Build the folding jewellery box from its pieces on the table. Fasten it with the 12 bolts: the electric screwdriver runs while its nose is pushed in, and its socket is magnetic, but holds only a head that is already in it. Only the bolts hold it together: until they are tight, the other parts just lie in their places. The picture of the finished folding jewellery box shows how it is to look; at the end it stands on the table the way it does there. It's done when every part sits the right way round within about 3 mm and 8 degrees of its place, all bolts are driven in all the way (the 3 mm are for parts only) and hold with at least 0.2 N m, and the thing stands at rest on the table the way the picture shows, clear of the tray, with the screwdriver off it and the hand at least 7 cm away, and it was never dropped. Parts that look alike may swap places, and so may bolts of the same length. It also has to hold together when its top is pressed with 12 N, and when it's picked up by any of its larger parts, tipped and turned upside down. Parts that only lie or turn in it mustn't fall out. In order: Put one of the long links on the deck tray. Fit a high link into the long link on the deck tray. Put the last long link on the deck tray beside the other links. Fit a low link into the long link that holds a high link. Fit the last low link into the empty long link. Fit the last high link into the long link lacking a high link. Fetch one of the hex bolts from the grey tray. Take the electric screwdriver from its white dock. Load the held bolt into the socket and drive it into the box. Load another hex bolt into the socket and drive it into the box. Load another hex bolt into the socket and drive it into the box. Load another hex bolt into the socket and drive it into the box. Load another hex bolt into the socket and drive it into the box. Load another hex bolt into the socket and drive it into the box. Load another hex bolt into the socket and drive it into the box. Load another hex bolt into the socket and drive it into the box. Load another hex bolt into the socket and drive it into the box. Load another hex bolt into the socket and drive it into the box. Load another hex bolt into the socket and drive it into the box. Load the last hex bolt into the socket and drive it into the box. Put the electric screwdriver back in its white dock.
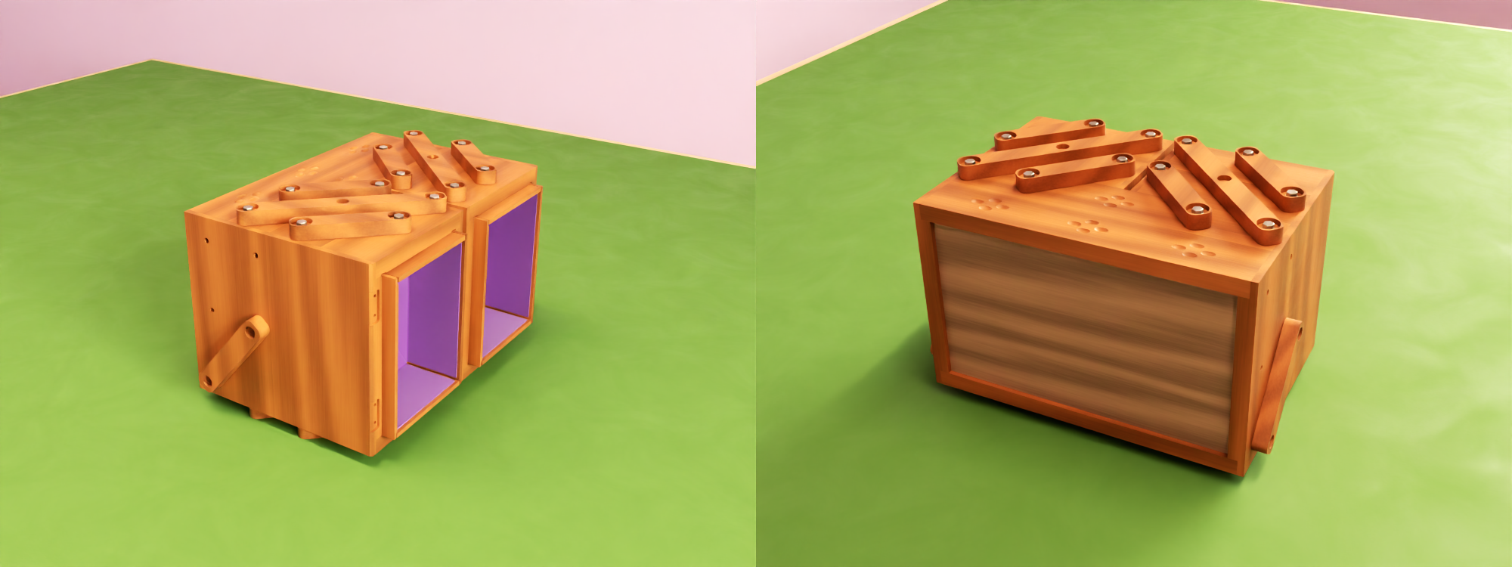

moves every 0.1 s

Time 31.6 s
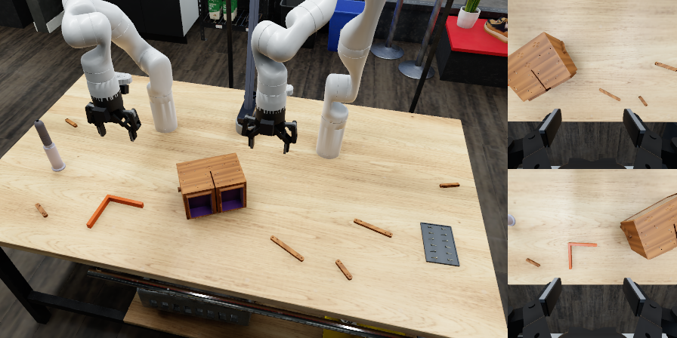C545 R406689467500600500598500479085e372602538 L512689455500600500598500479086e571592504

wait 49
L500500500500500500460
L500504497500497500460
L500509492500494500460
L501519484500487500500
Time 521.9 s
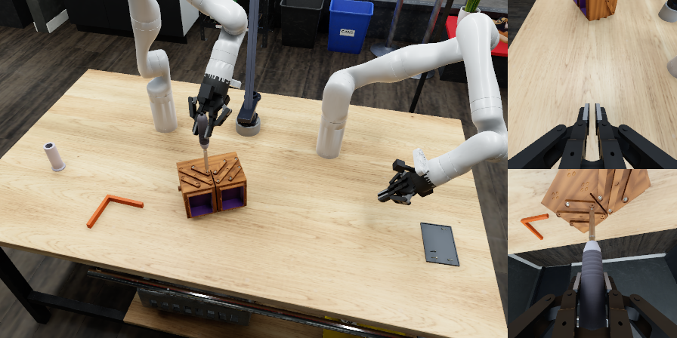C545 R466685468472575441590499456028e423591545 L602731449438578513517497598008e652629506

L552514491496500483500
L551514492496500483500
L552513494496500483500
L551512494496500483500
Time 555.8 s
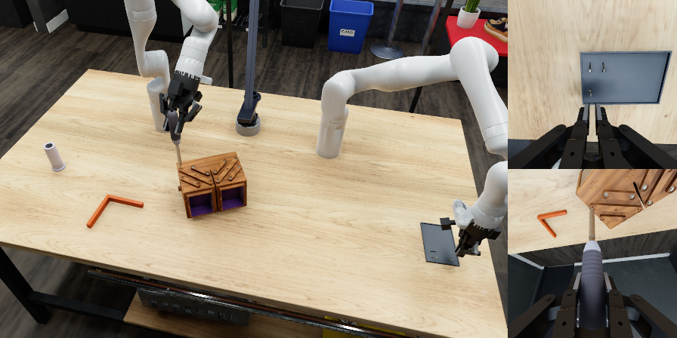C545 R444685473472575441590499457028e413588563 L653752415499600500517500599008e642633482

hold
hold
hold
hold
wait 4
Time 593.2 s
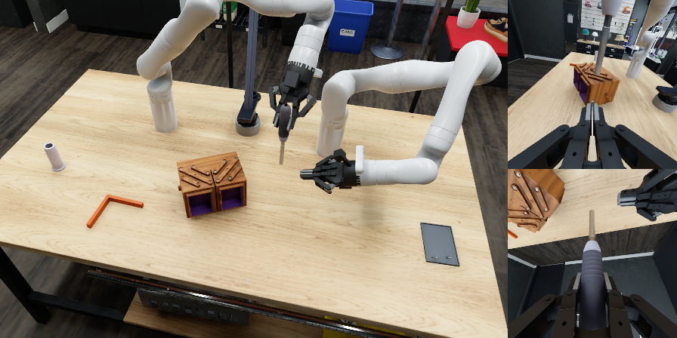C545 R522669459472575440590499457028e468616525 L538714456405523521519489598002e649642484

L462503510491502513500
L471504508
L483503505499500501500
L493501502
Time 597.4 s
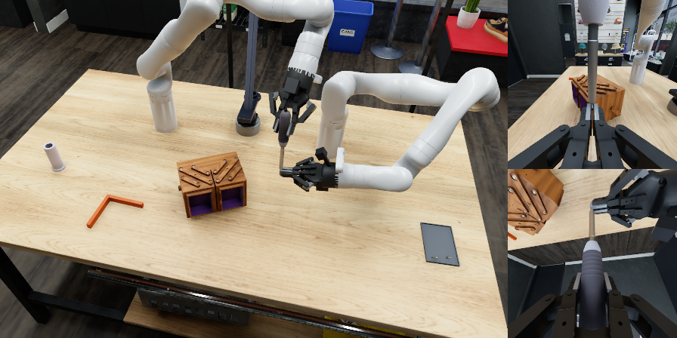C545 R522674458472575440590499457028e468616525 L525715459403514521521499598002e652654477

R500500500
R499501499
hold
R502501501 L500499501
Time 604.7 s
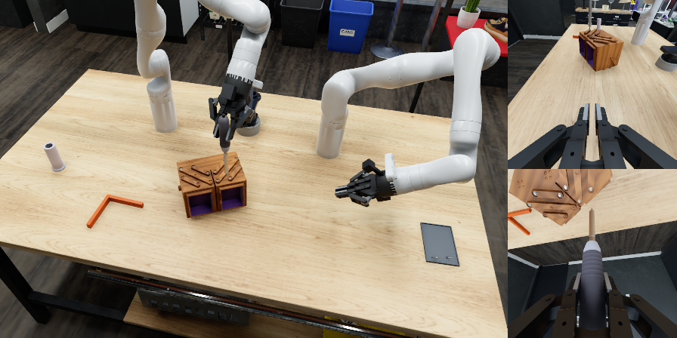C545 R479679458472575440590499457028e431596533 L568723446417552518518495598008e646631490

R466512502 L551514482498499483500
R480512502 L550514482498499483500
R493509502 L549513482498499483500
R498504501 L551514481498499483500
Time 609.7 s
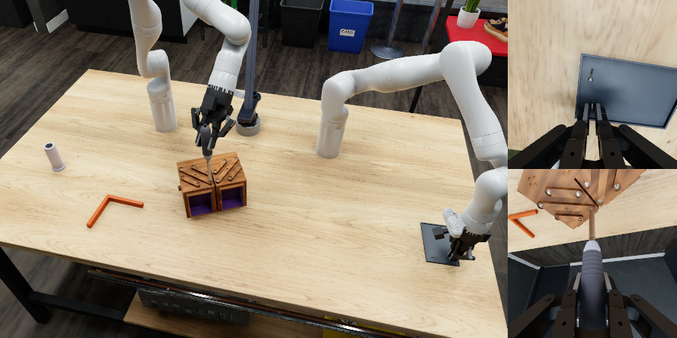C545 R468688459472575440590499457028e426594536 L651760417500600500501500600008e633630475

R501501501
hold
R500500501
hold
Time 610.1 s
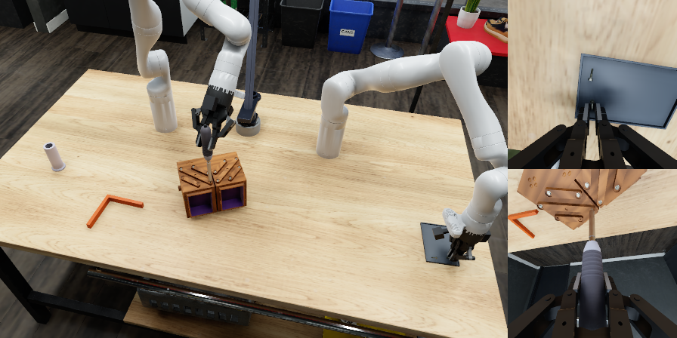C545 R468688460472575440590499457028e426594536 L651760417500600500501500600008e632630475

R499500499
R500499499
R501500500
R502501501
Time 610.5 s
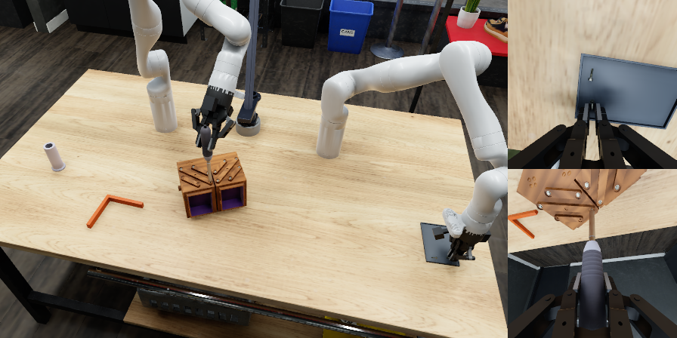C545 R469688459472575440590499457028e426594536 L651760417500600500501500600008e632630475

R501502501
hold
R500501500
hold
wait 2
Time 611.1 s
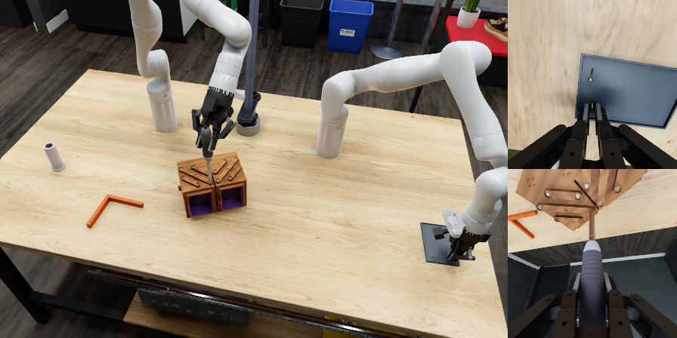C545 R469689459472575440590499457028e427595536 L651760417500600500501500600008e632630475

hold
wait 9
R500499500500500499500
hold
hold
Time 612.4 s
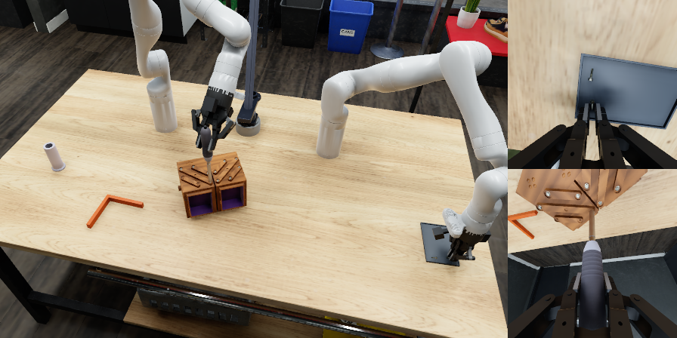C545 R468689459472575440590499457028e426595536 L651760417500600500501500600008e632630475

L500502501500500500503
L500502501500500500495
hold
hold
L500502500
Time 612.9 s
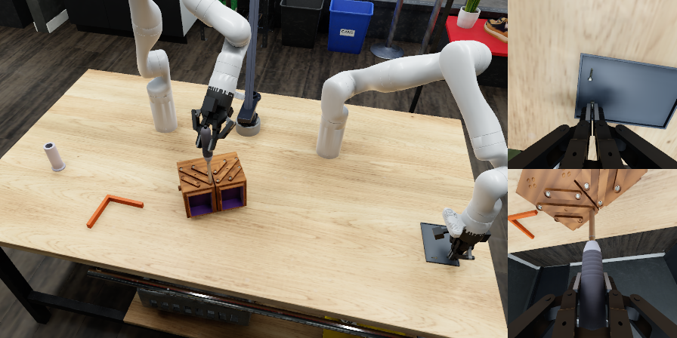C545 R468689459472575440590499457028e426595536 L651760417500600500501500600002e632630475

L500499500
hold
R500501500 L500500500500500500504
R500504500 L500502500
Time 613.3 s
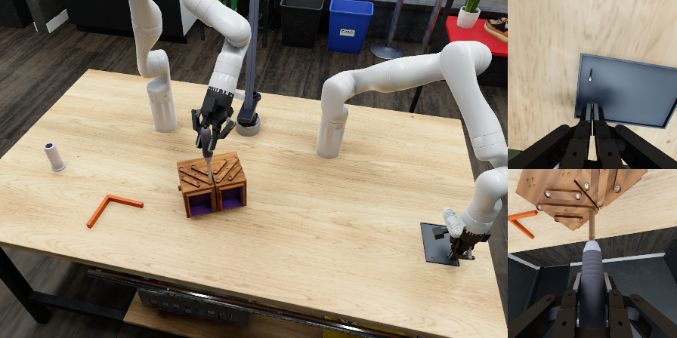C545 R468689459472575440590499457028e426595536 L651760417500600500501500600002e633630475

R500506501
R500508501 L500502500
R501509501
hold
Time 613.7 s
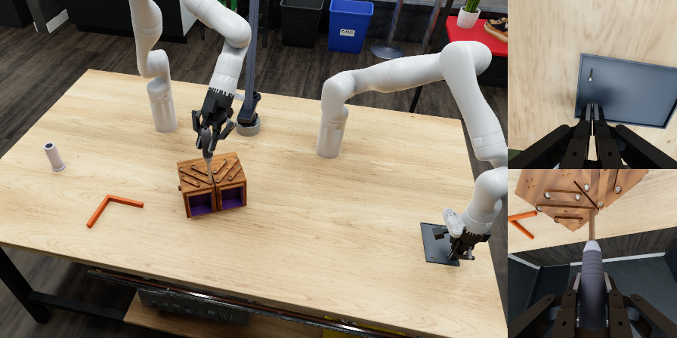C545 R469690460472575440590499457028e427595535 L651760417500600500501500600002e633630475

R500508500 L500498500
R500508500 L500491500
L492482503500500503500
L479475507501502507500
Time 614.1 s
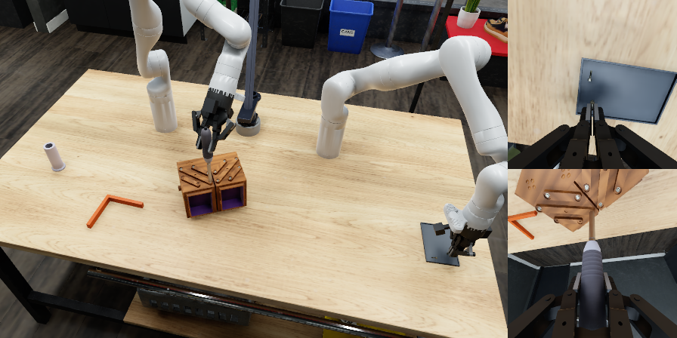C545 R468690460472575440590499457028e427595535 L649755418497600500501500600002e632628477

L466477513503504512500
R500508500 L456480516504504516500
L452484517504504518500
L451484516503504518500
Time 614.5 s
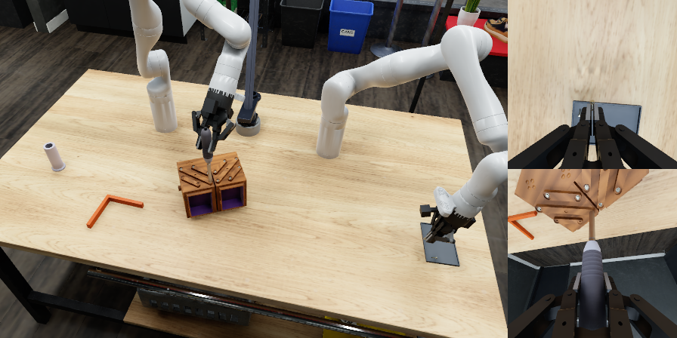C545 R468691459472575440590499457028e427595535 L630746424475597505508497600002e634625483

R501508501 L451483516503504518500
L451483517503504519500
L450484518503504519500
R501508500 L451485519503503518500
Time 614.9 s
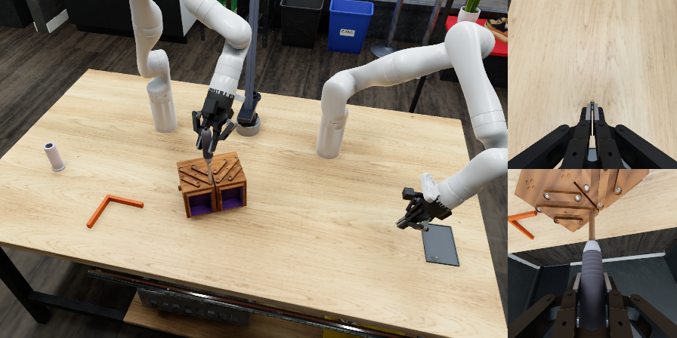C545 R469691460472575440590499457028e427595535 L608739431452587511515496599002e638625487

L450485519503503518500
R501509500 L450484519503502519500
L450484519503502519500
R500509501 L453483519503501518500
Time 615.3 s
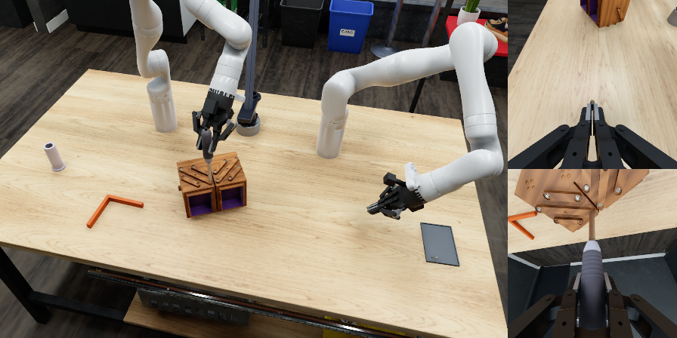C545 R469691460472575440590499457028e427595535 L587731439431571515519497598002e642628490

R500509501 L452483519503501518500
L451484519503501519500
R500510500 L450484518503501519500
L451483517503500518500
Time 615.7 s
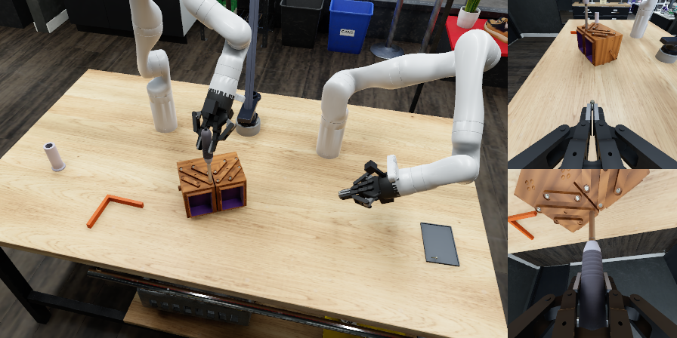C545 R469691460472575440590499457028e427595535 L566724447415550519521499598002e648633490

L452483517504500517500e511519494
R500510501 L452484518504500518500
L451485518504500518500
L452485518504499516500
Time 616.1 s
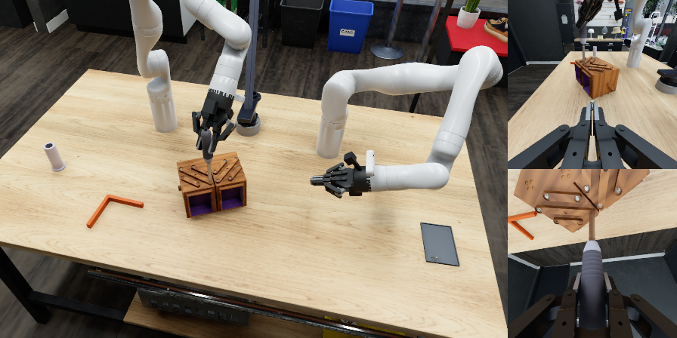C545 R469691460472575440590499457028e427595535 L544717454406525522522499598002e653643487

L453488517503499513500
L453494515502499509500e500523481
L461499511501499505500
L474502507
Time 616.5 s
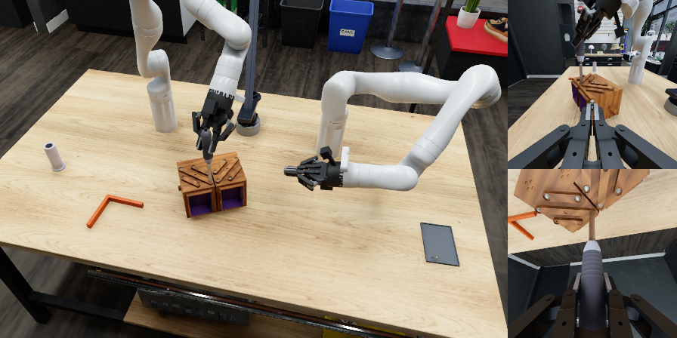C545 R469691460472575440590499457028e427595535 L527714460403514521521499598002e653653479

L488504503
L495502502
L499501500500500500500
hold
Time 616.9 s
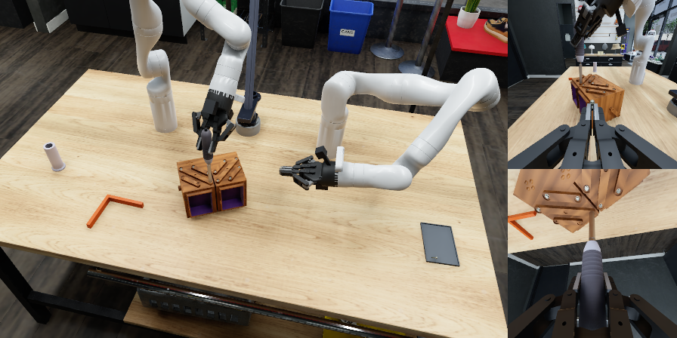C545 R469691460472575439590499457028e427595535 L524715460403514521521499598002e653655478

hold
hold
hold
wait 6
R501505501
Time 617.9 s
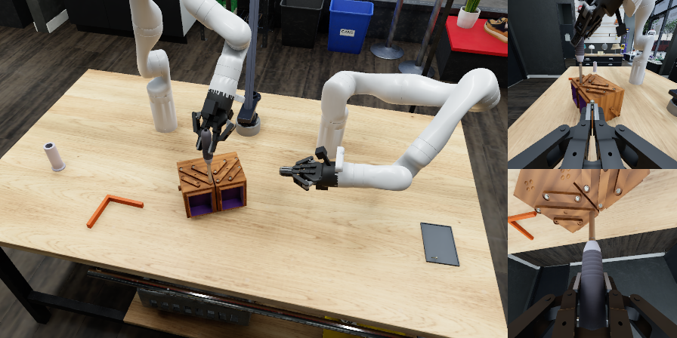C545 R468691460472575440590499457028e427595535 L524715460403514521521499598002e653655477

R501499501
R503488500
R505475499
R517465498
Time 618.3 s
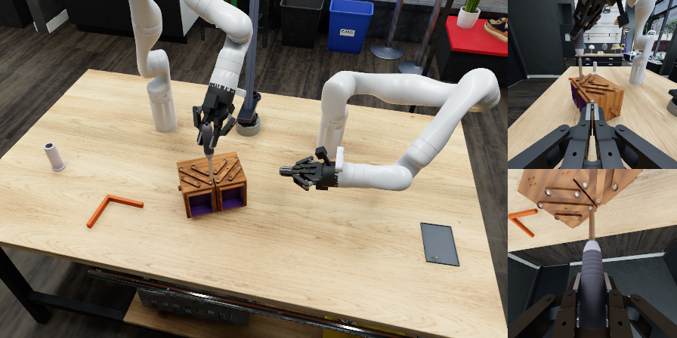C545 R470684459473575440590498457028e426594536 L524715460403514521521499598002e653655477

R530470499
R541481500
R546484500
R547486499
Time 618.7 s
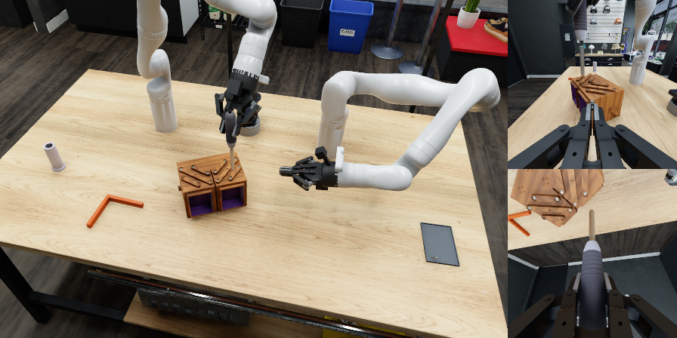C545 R488675460473576441590499457028e435598532 L524715460403514521521499598002e652655477

R546487498
R546487499
R547488500
R546490499
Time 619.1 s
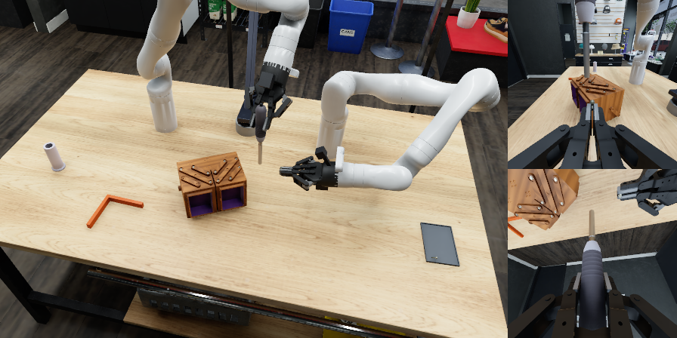C545 R508670459473576441590499457028e452606527 L524715460403514521521499598002e653655477

R543492497
R534496497
R523500499
R511501499
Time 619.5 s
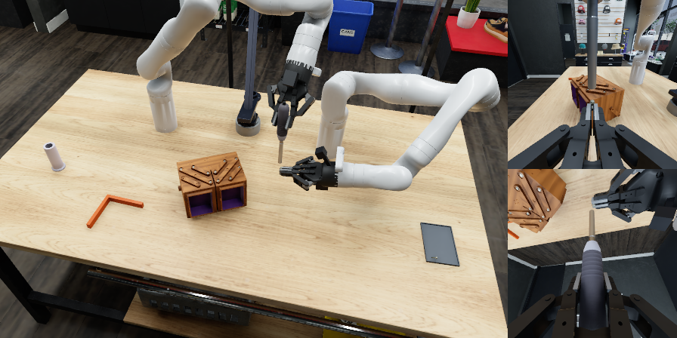C545 R521669459472576441590499456028e467615526 L524715460403514521521499598002e653655477

hold
R501499500
hold
hold
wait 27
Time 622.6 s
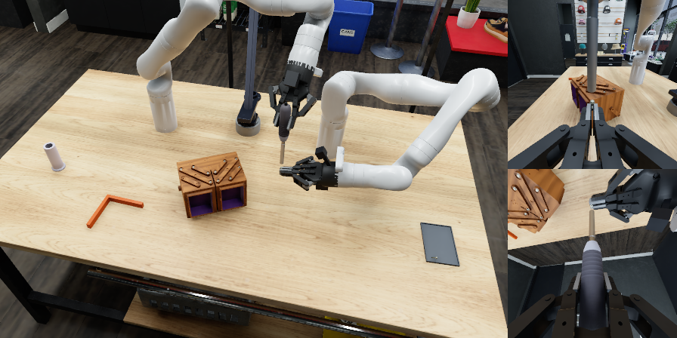C545 R522669459473575440590498457028e468615526 L524715460403514521521499598002e653655477

R500503501
R499506502
R499508501
R500506500
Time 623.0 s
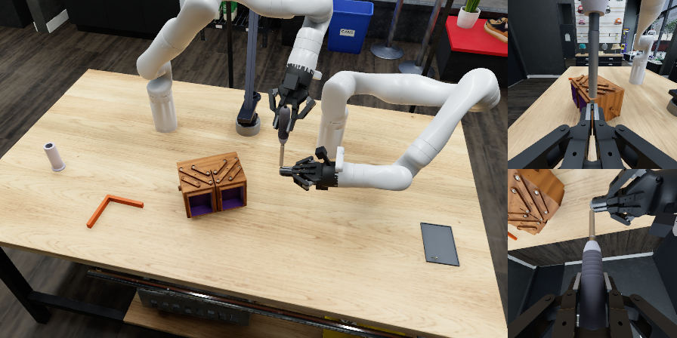C545 R522672459472575440590498457028e467615526 L524715460403514521521499598002e653655477

R500505500e499502495
R499505500
R499504499
hold
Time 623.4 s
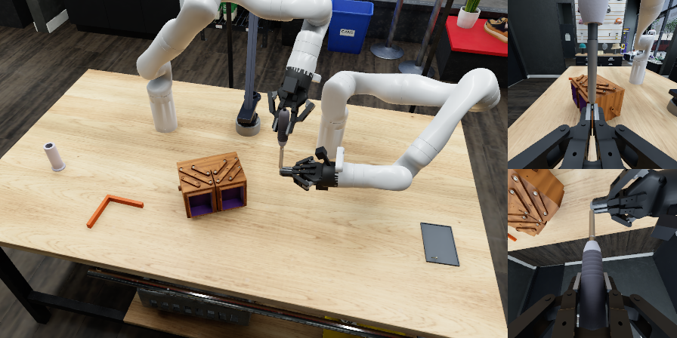C545 R521673459473575440590498457028e466616524 L525715460403514521521499598002e653655477

R500502500 L500499500
hold
R501502500
R503502501
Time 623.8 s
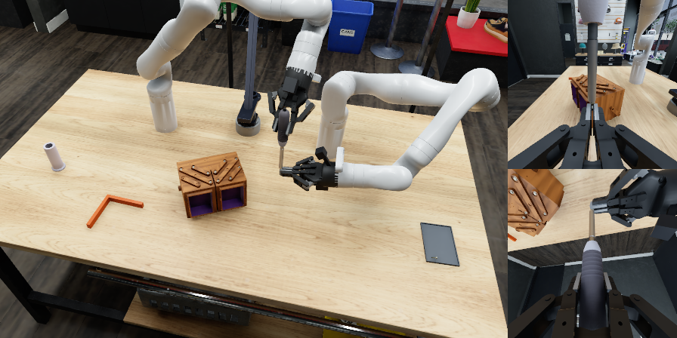C545 R521673459472575440590498457028e466616524 L525715460403514521521499598002e653655477

R501503502
R498503503
R498502499
R501502496
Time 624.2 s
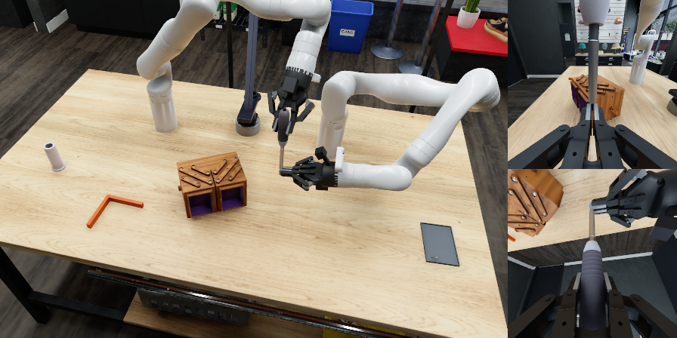C545 R521674459473575440590498457028e466615524 L524715460403514521521499598002e652655477

R502503499
R501502503
R499503502
R498503499
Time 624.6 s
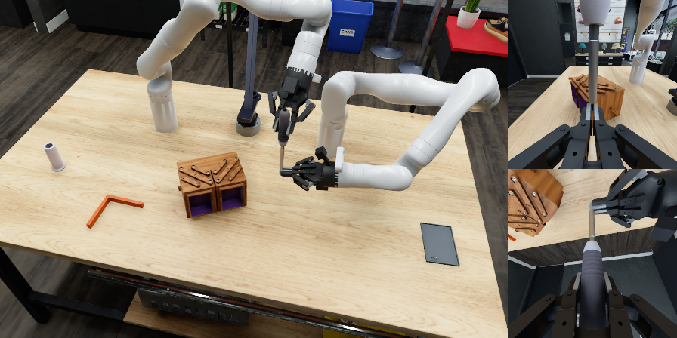C545 R522674459473575440590498457028e466615524 L524715460403514521521499598002e652655477

R499503499
R502503500
R501504501
R499504502
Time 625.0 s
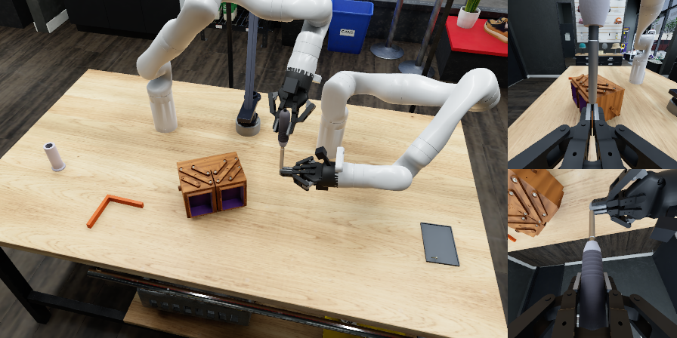C545 R522674459473575440590498457028e467616524 L525715460403514521521499598002e652655477

R499506501
R501508499 L500498500
R503510499
R503511499
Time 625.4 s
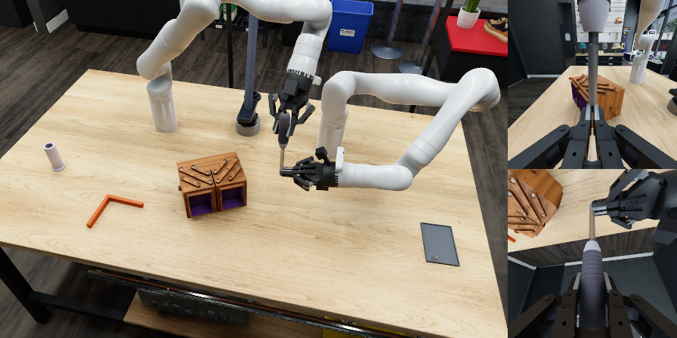C545 R522675459473575440590498457028e467616524 L525715460403515521521499598002e653655478

hold
hold
R501503500
R501500500
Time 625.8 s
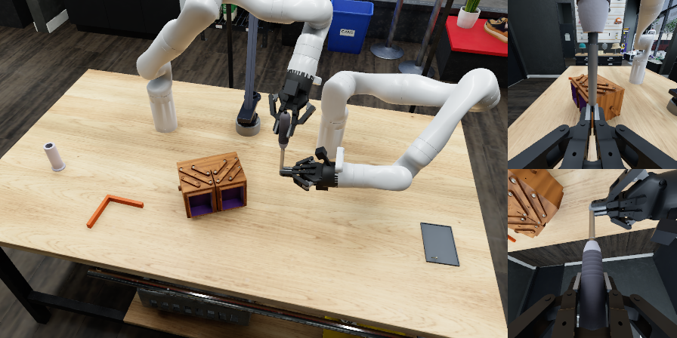C545 R522675459473575440590498457028e467616524 L525715460403514521521499598003e653655477

R501499501
R501500501
R501501500
hold
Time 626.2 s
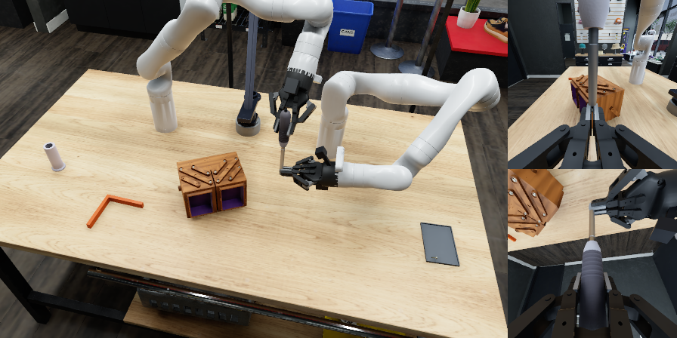C545 R522674459472575440590499457028e467616524 L524715460403514521521499598002e652655477

R501502500
hold
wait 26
L500500500500500500514
L500500500500500500503
